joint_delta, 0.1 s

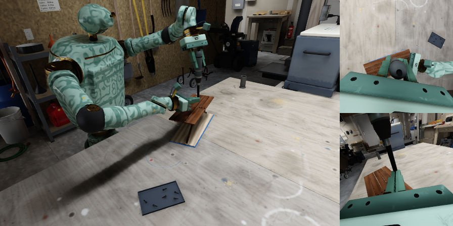R joints 85 36 -95 103 -14 -21 -78, 608 7 189, 63 76 -17, 77 -64 0, 2. L joints 114 13 -74 71 121 -107 54, 619 12 355, 32 -26 -91, -64 -77 0, 31. Torso joints 248. Base. Camera 782 -847 601, -30 82 -48, 95 31 -6

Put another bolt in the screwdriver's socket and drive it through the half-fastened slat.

R497501504501496502501499 L498499499500499501499469
